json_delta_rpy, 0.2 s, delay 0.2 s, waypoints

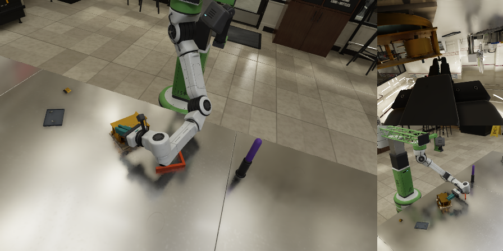R 779 -94 104, -28 -91 -30, 95 -30 1, 8. Base. Camera 1420 271 846, -73 -9 -68, -28 95 17

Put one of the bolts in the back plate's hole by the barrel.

{"arm": {"position": {"x": -0.1, "y": -0.2, "z": -1.0}, "rotation": {"roll": 0.0, "pitch": 0.2, "yaw": 0.0}, "grip": 0.00}, "base": {"forward": 0.0, "left": -0.3, "turn_left": 0.0}}
